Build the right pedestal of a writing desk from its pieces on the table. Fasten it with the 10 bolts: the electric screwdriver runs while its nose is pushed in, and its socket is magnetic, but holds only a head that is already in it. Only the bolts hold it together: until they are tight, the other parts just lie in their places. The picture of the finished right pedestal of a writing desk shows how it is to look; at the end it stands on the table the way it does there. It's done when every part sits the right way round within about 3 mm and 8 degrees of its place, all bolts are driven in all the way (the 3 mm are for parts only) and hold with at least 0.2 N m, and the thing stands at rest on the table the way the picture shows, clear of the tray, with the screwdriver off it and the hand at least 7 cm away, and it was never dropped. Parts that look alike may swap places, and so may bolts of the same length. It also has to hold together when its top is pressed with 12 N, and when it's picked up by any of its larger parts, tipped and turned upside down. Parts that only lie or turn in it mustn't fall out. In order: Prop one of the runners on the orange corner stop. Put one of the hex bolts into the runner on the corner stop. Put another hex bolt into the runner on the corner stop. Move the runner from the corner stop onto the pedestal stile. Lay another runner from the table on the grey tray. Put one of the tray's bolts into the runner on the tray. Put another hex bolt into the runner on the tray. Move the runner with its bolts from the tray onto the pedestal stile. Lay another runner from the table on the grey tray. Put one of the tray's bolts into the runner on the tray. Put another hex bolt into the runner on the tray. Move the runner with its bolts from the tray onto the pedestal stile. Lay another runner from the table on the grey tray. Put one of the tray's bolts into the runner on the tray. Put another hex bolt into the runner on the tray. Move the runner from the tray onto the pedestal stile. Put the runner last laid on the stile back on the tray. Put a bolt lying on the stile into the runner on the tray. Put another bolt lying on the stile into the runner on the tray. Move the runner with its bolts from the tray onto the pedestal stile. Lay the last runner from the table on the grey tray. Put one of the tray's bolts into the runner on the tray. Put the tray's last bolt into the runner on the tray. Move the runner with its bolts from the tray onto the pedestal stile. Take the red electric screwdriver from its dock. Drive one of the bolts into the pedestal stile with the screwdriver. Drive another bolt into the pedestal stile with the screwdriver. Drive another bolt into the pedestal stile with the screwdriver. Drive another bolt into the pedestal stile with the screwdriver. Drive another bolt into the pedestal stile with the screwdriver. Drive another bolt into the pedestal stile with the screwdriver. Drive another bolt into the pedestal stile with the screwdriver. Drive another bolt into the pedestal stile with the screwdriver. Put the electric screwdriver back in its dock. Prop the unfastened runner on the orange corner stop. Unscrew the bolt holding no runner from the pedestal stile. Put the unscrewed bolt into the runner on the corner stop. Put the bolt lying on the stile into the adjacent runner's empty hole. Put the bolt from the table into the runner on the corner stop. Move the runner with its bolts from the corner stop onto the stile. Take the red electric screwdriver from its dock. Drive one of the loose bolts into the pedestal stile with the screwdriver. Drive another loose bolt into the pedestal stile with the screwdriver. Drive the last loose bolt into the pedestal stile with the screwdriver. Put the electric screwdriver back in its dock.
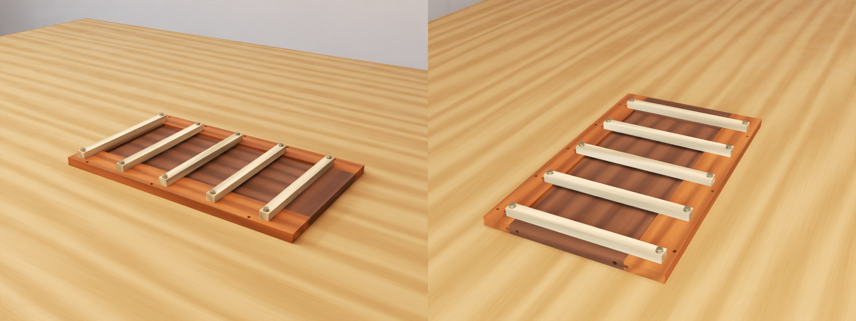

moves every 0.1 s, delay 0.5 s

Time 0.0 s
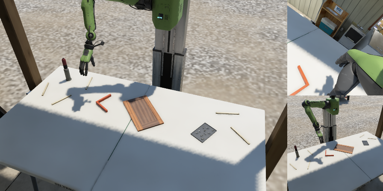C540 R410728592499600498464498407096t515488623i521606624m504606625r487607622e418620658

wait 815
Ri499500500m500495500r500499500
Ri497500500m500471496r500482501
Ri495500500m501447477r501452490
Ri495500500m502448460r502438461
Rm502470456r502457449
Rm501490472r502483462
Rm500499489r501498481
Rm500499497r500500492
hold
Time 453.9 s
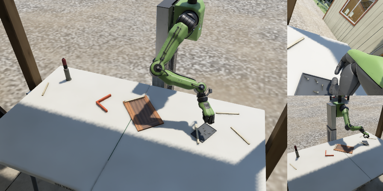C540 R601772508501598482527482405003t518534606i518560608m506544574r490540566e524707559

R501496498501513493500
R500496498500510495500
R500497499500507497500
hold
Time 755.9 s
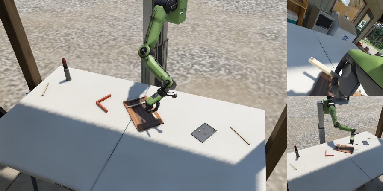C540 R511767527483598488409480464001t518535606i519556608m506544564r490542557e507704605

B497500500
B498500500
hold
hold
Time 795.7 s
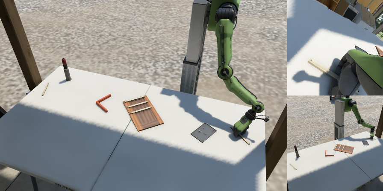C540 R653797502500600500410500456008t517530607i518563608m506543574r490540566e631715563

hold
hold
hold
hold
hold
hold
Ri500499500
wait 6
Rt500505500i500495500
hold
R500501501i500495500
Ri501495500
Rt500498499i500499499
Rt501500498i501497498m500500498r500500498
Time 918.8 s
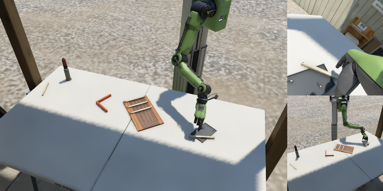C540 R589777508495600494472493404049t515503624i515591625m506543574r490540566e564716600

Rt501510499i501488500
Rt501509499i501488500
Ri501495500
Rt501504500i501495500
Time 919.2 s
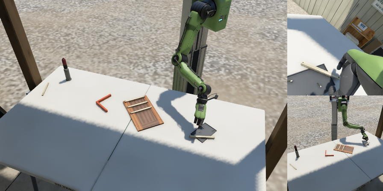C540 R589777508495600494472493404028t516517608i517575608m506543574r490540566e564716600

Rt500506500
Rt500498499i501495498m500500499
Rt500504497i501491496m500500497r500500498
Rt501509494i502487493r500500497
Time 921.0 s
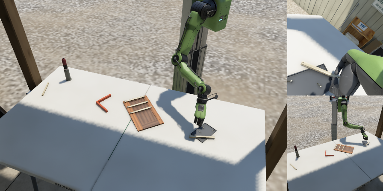C540 R589777508495600494471493404001t518535606i518559608m506544574r490540566e564716600

R498513502498505494500
R499508501499503496500
hold
R500500500
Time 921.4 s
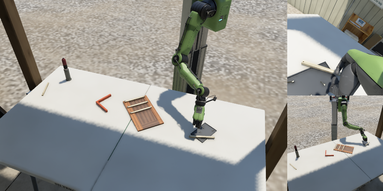C540 R588784509505600491464494407001t518535606i518559608m506544574r490540566e565717602

hold
hold
hold
hold
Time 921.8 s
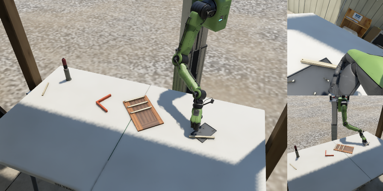C540 R588789509512599489457495410001t518535606i518559608m506544574r490540566e565717602

hold
hold
hold
hold
hold
R500500500
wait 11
R500501500
R503504499
R507508498501499499500
R509511497
R509512497501499498500
R505509498
R502507500
hold
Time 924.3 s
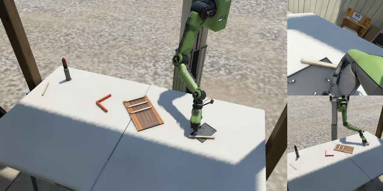C540 R589790509512599489458496409001t518535606i518559608m506544574r490540566e567718602

hold
hold
R499500500
hold
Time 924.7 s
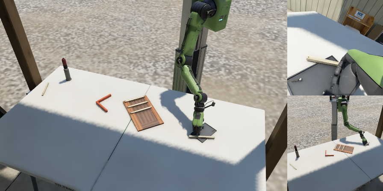C540 R592795508514599491459498409001t518535606i518559608m506544574r490540566e571718600

hold
R500500500
R500501500
hold
R501501500
R500501500
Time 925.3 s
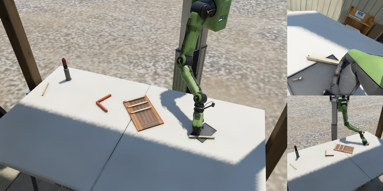C540 R591795508515599491459498409001t518535606i518559608m506544574r490540566e571718600

R500501500
R500501500500500500500
hold
R500501500
R501501500
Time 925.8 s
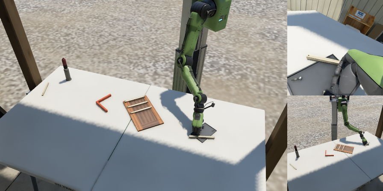C540 R591796508515599491459498409001t518535606i518559608m506544574r490540566e572718600

hold
R500500500
hold
hold
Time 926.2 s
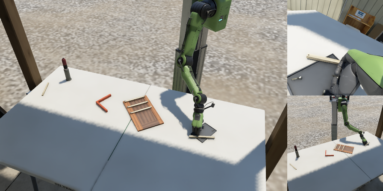C540 R591796508515598491459498409001t518535606i518559608m506544574r490540566e572718599

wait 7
Ri500501499
hold
hold
hold
Ri500500501
hold
Rt499504500i500496500
Ri500495500
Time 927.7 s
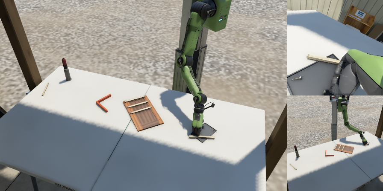C540 R592796508515599491459498409002t518535606i518560608m506544574r490540566e572718599

R500501500i501495500
Rt500502500i500495500
R500498500i501495500
R500500500t500503500
Rt500504500
Rt501501499i500498499
Rt501501498i500498498m500500497r500500498
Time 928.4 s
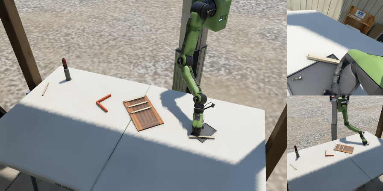C540 R592796508515598491459498409000t517539606i519554608m506544574r490540566e572718599

R500502500r500500497
R500500500m500500497
R500494501m500500497r500500497
R500488501r500501498
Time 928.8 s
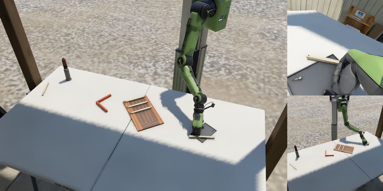C540 R592796508515598491459498409000t517540607i519552609m506544574r490540566e572718599

R500487500499501501500m500500498r500501498
R500489500
hold
hold
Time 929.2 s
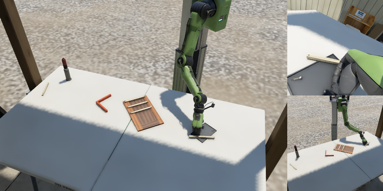C540 R592796508515599491459498409000t518539606i519552608m506544570r490540563e572718600

hold
hold
hold
hold
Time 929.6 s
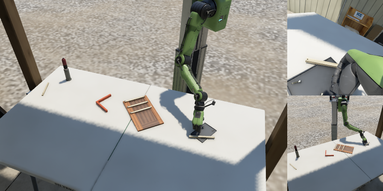C540 R591791508514599490458497409000t518539606i519552608m506544568r490541561e569718601

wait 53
R500499500
R501498499500497501500
R503497497499495503500
R505496495498492504500
R507496494498489505500
R508495494497486507500
R508494493496485507500t499502499
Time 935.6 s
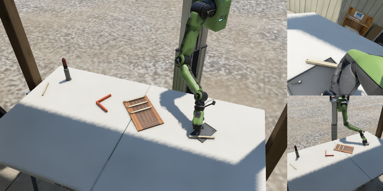C540 R591791508513599490460496409000t518539606i519552608m506544568r490541561e569718601

R508493493496485507500
R508493493496485508500
R509493493496485508500
R509493493495486508500
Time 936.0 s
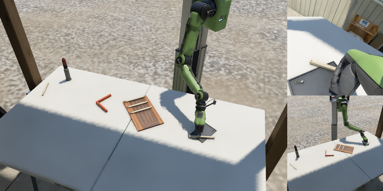C540 R594789505507599489475491404000t518539606i519552608m506544568r490541561e570718600

R509493493495486508500
R508494494495486509500
R508494494495486509500t501502500
R508493494495487509500
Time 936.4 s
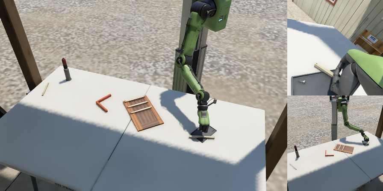C540 R597786502498599483499483401000t517539606i519552608m506544568r490541561e571718599

R509493494494487509500
R509493494494487509500
R508494494494488509500
R507494494495490508500
